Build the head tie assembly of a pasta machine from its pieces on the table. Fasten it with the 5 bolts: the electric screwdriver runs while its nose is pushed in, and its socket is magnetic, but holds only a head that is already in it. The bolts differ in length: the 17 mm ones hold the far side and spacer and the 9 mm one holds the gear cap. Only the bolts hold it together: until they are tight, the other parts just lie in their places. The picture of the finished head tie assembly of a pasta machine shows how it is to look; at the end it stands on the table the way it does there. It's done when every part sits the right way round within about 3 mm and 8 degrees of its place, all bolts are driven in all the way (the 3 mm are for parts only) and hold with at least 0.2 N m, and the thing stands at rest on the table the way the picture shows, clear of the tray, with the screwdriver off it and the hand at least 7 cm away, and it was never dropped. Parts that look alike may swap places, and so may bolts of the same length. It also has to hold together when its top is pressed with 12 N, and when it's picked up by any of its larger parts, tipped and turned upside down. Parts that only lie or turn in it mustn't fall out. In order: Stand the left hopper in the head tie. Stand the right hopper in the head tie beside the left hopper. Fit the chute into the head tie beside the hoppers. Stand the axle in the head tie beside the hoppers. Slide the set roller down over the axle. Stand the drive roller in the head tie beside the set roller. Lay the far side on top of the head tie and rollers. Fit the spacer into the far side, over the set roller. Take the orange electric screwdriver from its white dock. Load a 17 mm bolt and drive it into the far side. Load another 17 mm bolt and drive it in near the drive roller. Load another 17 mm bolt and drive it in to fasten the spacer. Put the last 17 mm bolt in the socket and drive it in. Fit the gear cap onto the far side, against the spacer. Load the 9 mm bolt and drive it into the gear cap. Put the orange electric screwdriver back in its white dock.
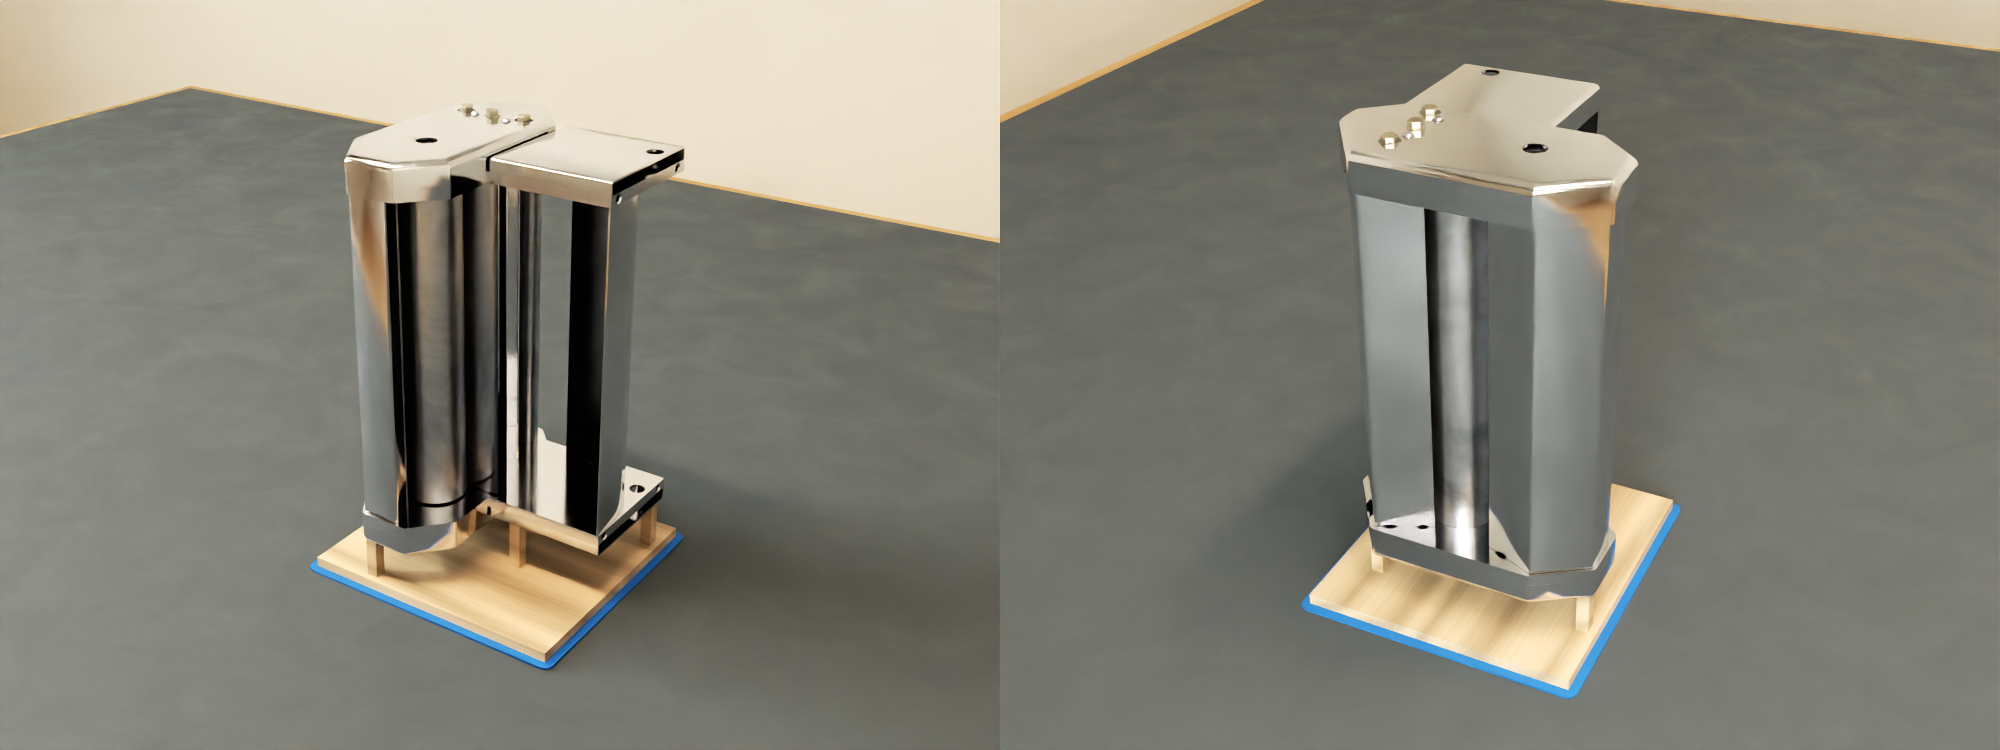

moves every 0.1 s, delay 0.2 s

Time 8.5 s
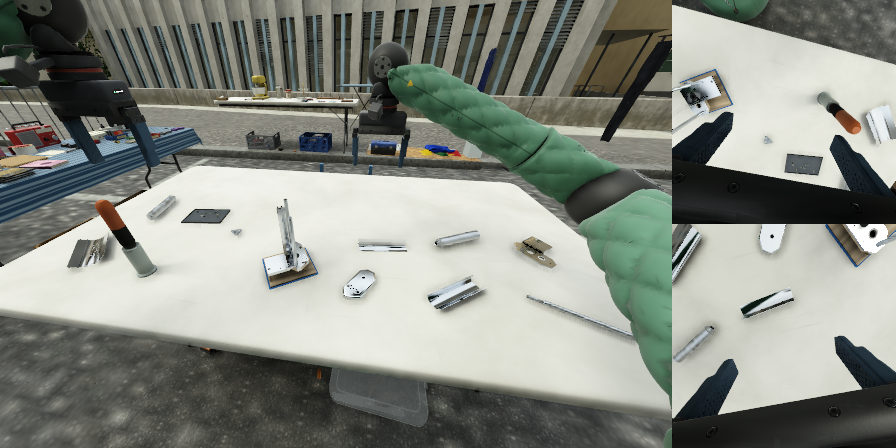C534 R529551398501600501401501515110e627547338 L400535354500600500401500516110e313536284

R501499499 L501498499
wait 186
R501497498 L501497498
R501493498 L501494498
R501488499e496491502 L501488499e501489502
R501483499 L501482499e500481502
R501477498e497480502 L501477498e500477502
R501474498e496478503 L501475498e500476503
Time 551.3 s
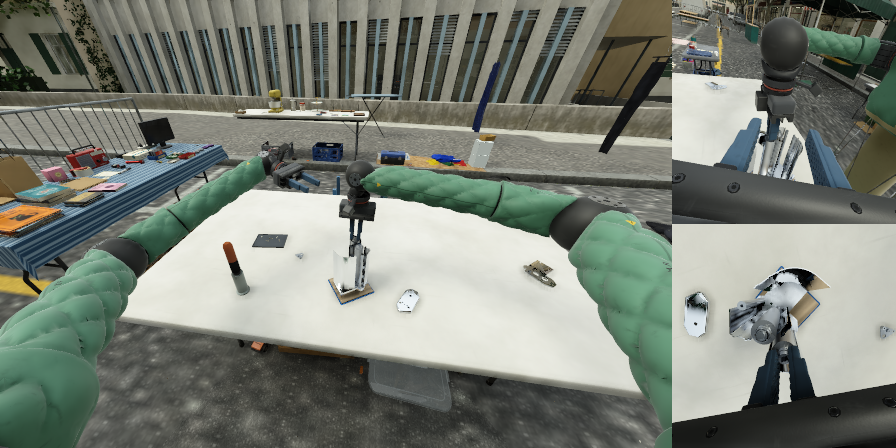C534 R517616400498600494402499521012e626561337 L482578420582518446445501416051e368592347

R500498498501500499500
R500497498
R500496498
R501495499
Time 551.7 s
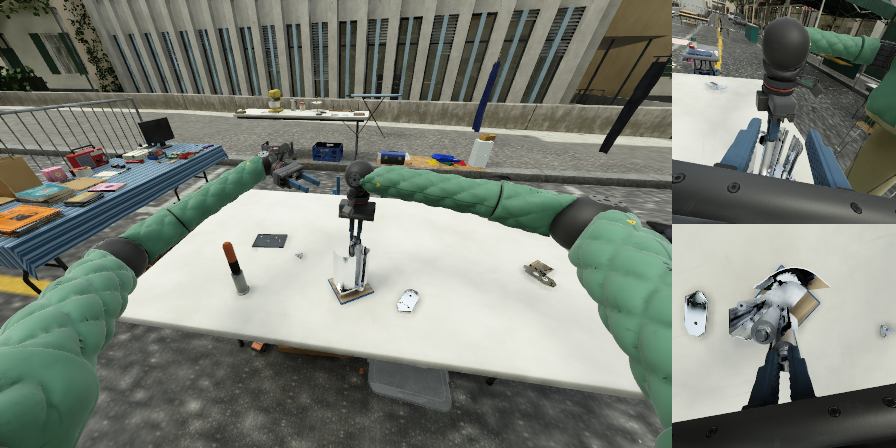C534 R517616400499600495402500521012e626560337 L482578420582518446445501416051e368592346

R501495499
hold
hold
hold
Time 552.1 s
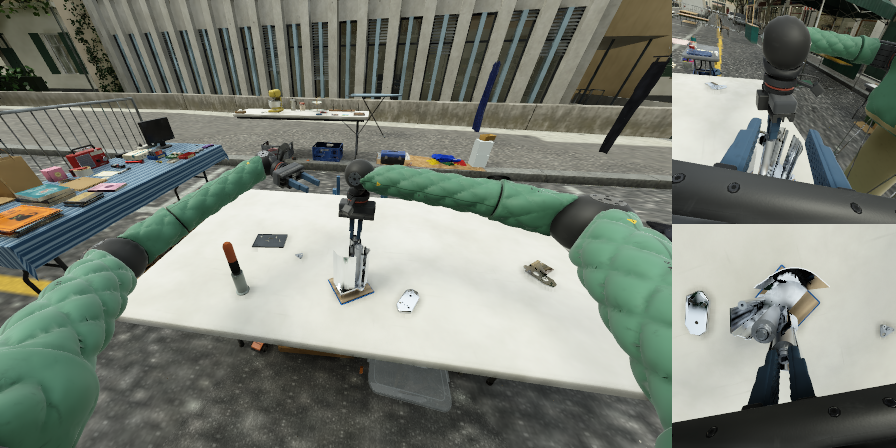C534 R517615400499600496402500521012e626560337 L482578420582518446445501416051e367592346

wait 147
R501498498500500501500
R501498498499499502500
R501497498499499502500
R500497498499500501500
R500498498
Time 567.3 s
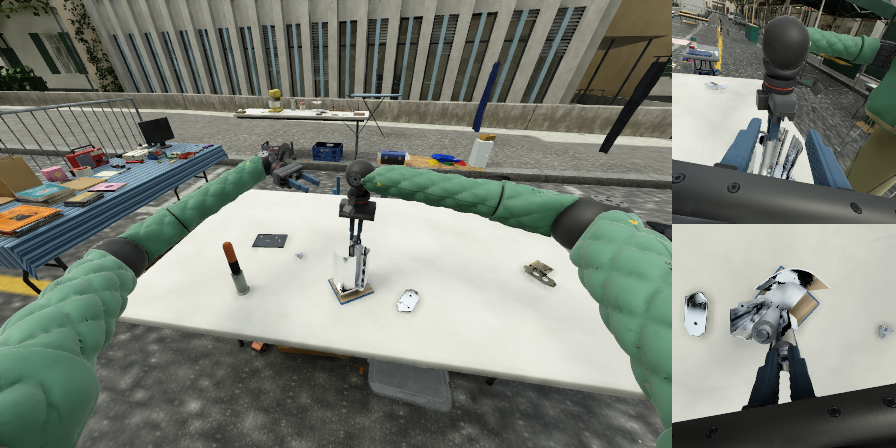C534 R517615400497600495402498520012e626561336 L482578420582518446445501416051e368592346

R500498498499500501500
hold
hold
hold
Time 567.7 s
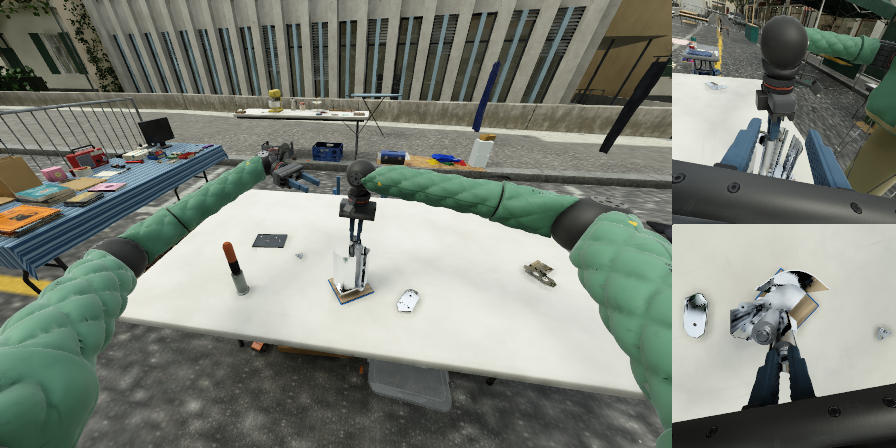C534 R517615400496600494402498520012e626561336 L482578420582518446445501416051e367592346

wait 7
R501498498
R501499498
R501500498
hold
R500499499
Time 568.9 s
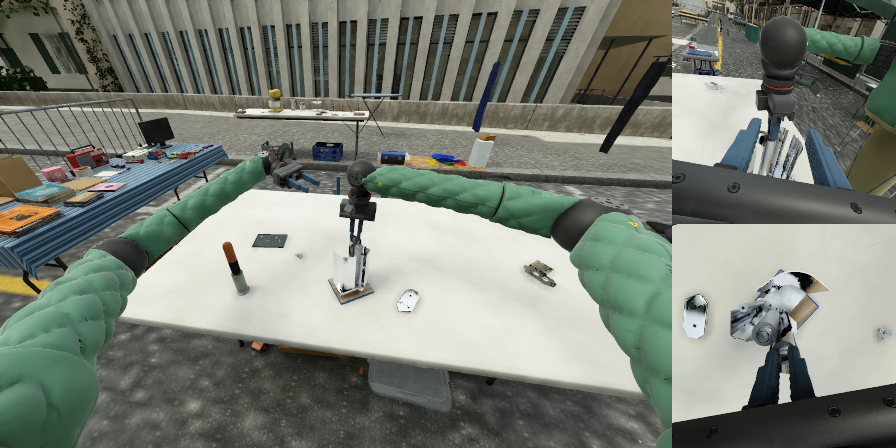C534 R517616399496600493402497520012e627561336 L482578420582518446445501416051e367592346

R500500499
hold
R501499499
R501499499
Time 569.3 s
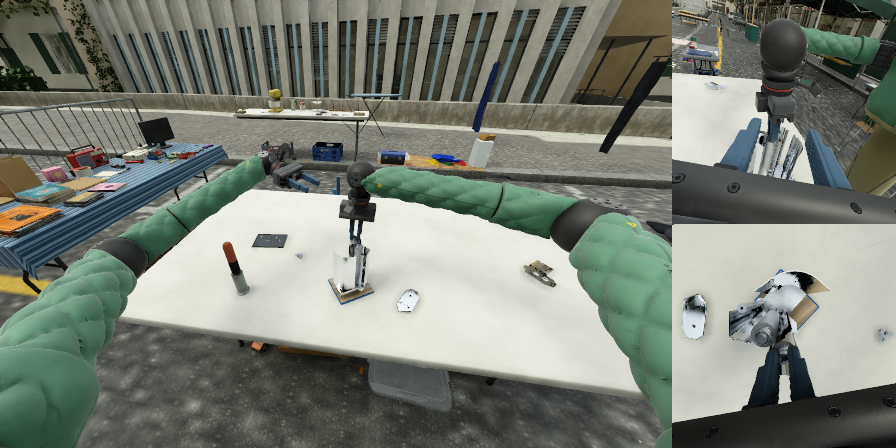C534 R517617399496600493402497520012e626562336 L482578420582518446445501416051e367592346

R502499499
R502499499
R501499499
hold
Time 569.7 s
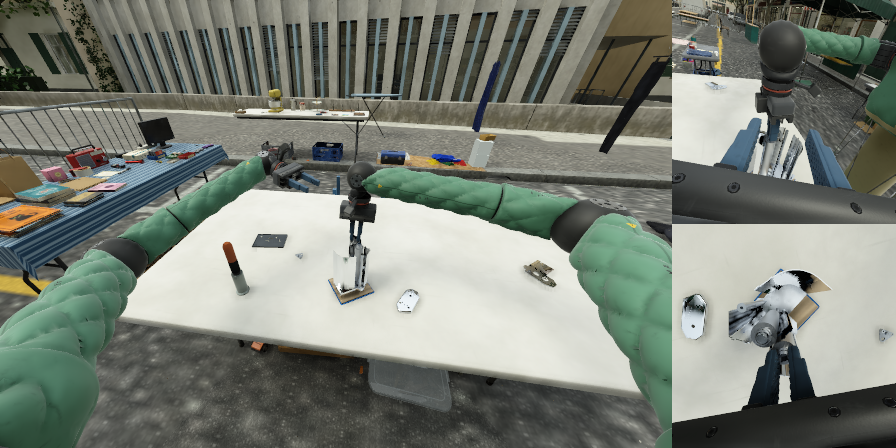C534 R517617399496600493402497520012e627562336 L482578420582518446445501416051e367592346

hold
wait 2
R501498498
hold
hold
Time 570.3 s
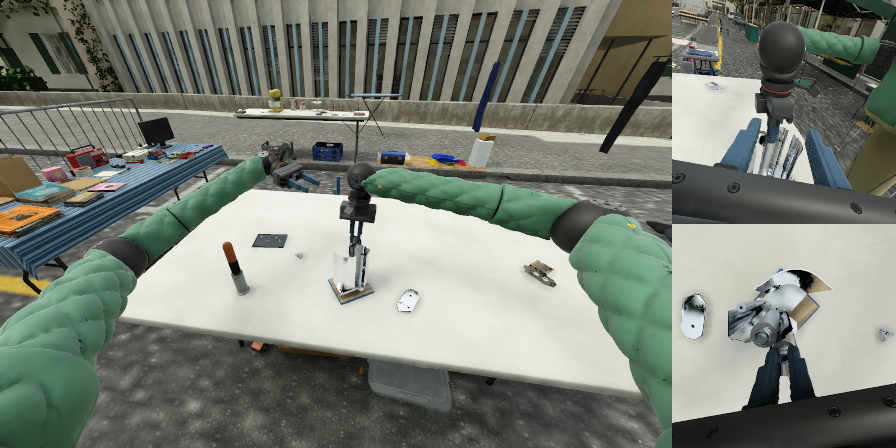C534 R517618399496600493402497520012e627562336 L482578420582518446445501416051e367592346

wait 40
R501498499
R501499499
hold
R501500499
hold
hold
R500501499
R501499499
hold
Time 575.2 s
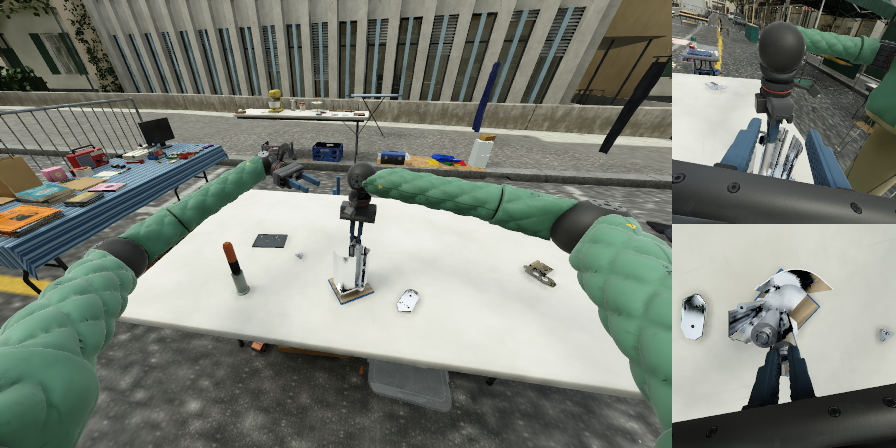C534 R517618400496600493402497520012e627563336 L482578420582518446445501416051e368592346

hold
L501498498
hold
hold
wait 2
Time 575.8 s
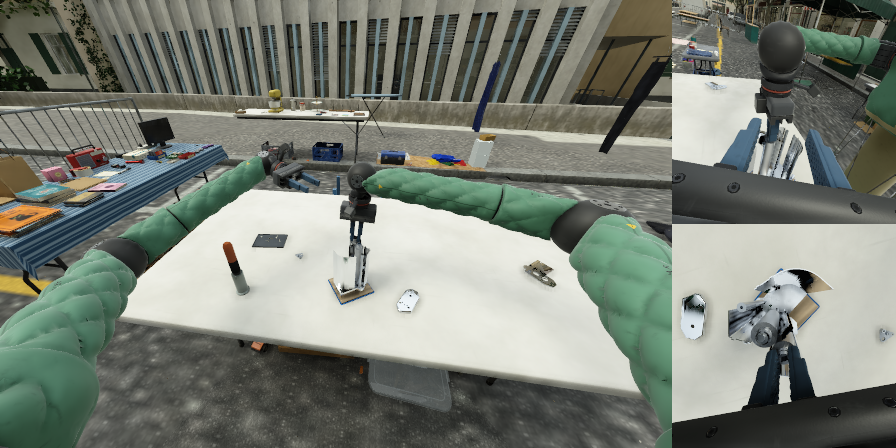C534 R517618400496600493402497520012e627563336 L482578420582518446445501416051e367592346

hold
hold
R500499499500500500515
R500499499500500500508
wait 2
R501498498
hold
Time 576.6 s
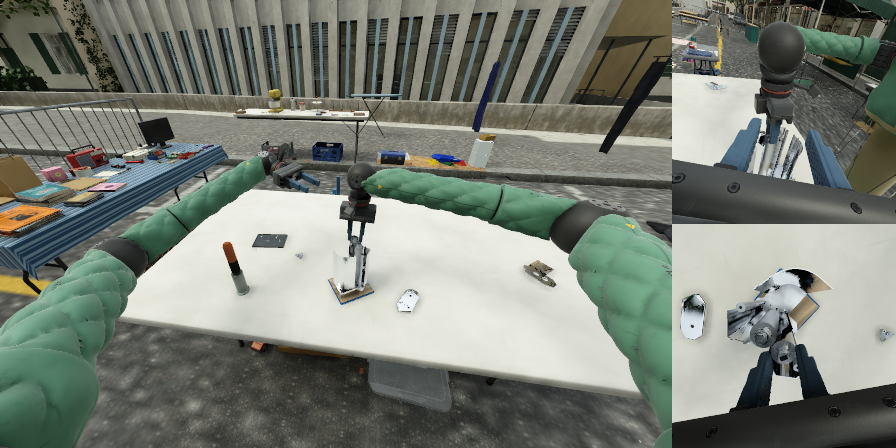C534 R517618400496600493402497520020e626563336 L482578420582518446445501416051e367592346

R501497499
R501488499
R501476498
R501471498
R501472498
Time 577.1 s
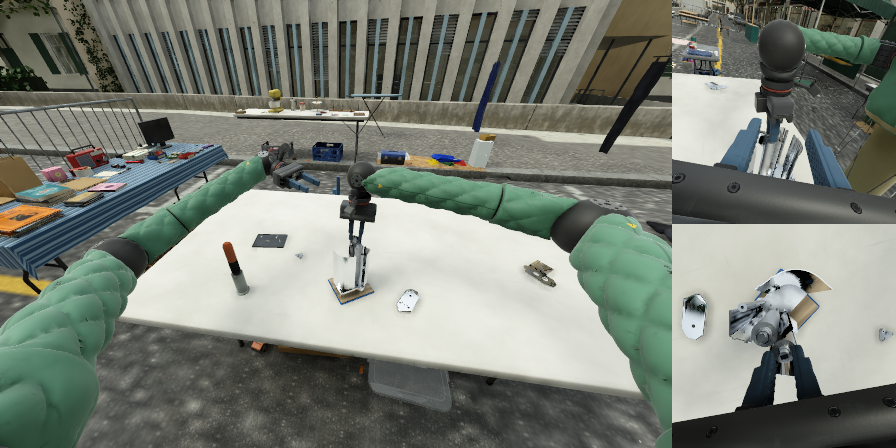C534 R517616400496600493402497520020e627562336 L482578420582518446445501416051e367592346

R501483498
hold
R501498499
hold
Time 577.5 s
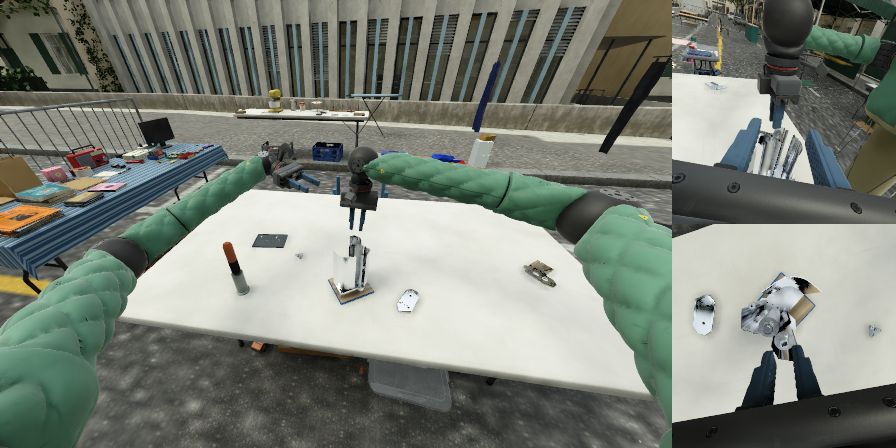C534 R517606399496600493402497520020e627557336 L482578420582518446445501416051e367592346

hold
hold
hold
hold
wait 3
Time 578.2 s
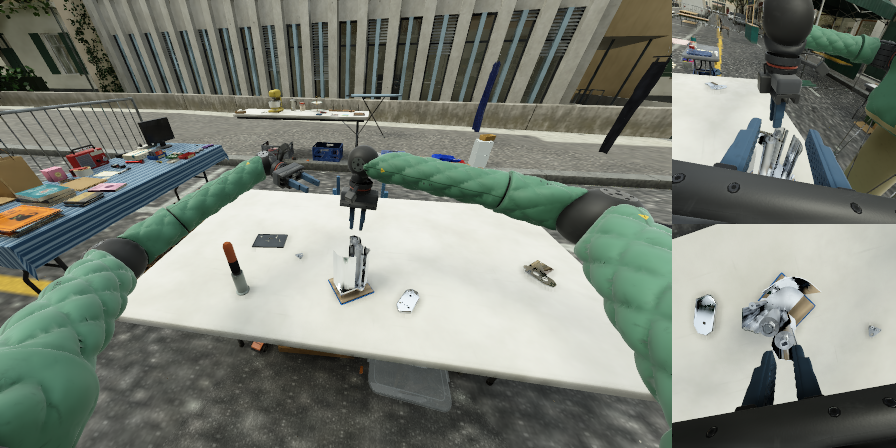C534 R517606399496600493402497520020e627557336 L482578420582518446445501416051e367592346

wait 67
R501498499500500500506
R510499499500503500500
R522499499500506501512
R537500499499508502500
R548501500498509502506
R554502501499509501500
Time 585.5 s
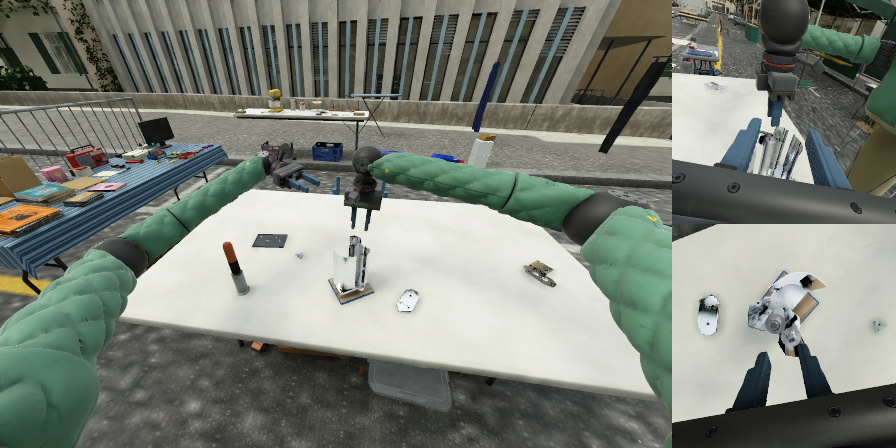C534 R522606399495600493403497525032e631557334 L482578420582518446445501416051e368592346

R553502502499508501504
R553501501498507501500e527503479
R550499499499506501504 Le508502505
R553498500499506501500
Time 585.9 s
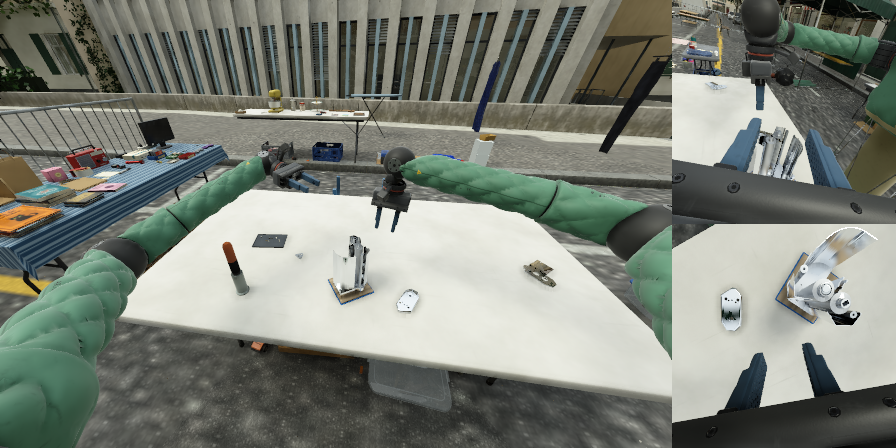C534 R544607400492599492407495538042e645559323 L482578420582518446445501416051e367592346

R552498501499506501504
R555503501498506501500
R554501503499506501504
R553501502499506500500
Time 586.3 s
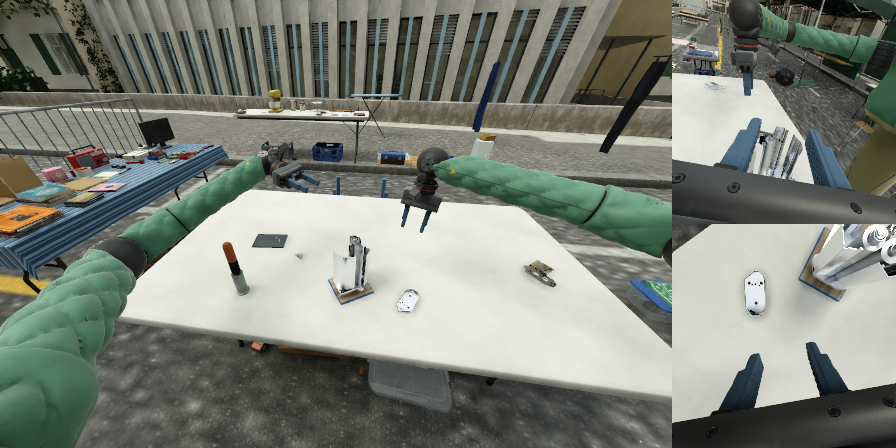C534 R567607400489599491412494546050e658558311 L481578420582518446445501416051e367592346

R552501501499505500504
R553502501499505501500
R552503500499506501504
R553503500499506500500
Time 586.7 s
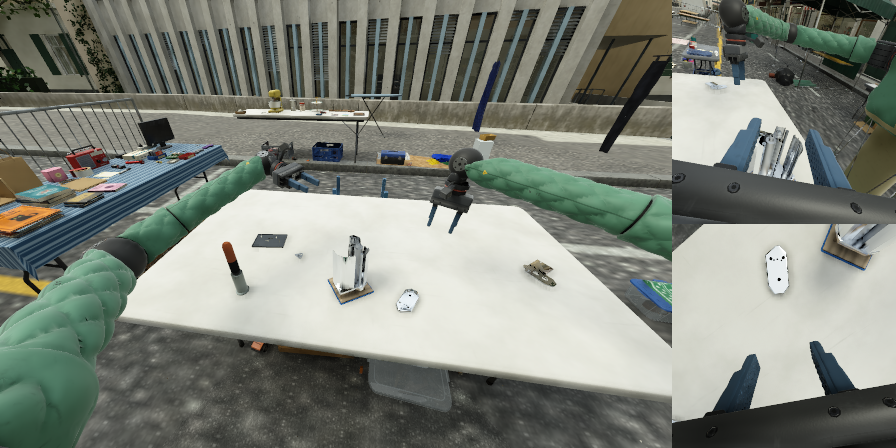C534 R590608401487599490416494554058e667559300 L481578420582518446445501416051e367592346

R553502500499505500503e508501489
R554502500499505500500 Le509502505
R554501499499505500504e505502491
R553501499499505501500 Le508497504
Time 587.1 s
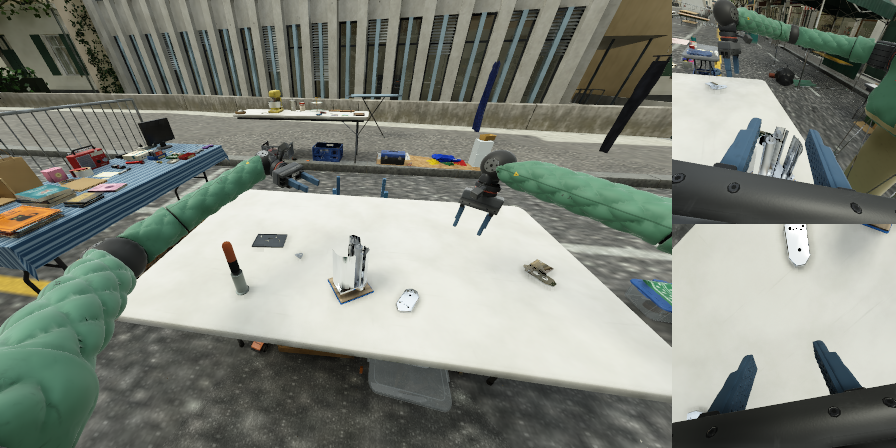C534 R613609402485598490421494561065e673559291 L481577420582518446445501416051e366591347

R553507499498505501504e502506497
R552506501498506500500
R551503501499506500504
R551507498499505500500
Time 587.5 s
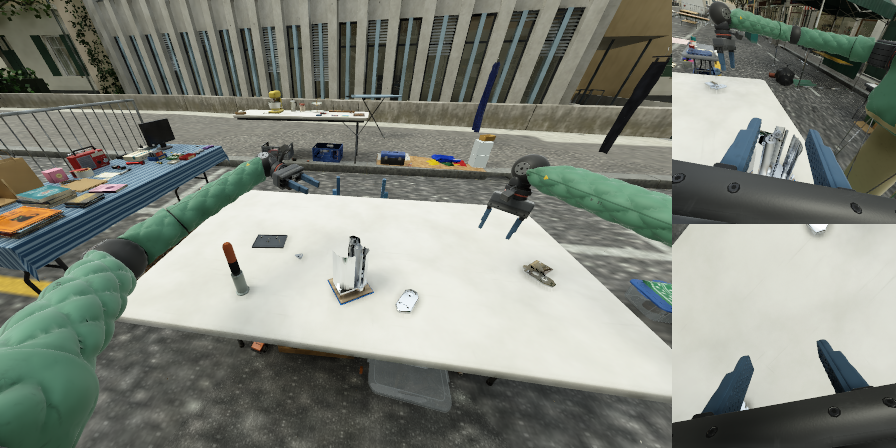C534 R637612402482598488426494567073e677560285 L481578420582518446445501416051e366592347

R552508498499505500505
R552507500498506500500
R552508503498507500500e491502515
R550509504499506500500
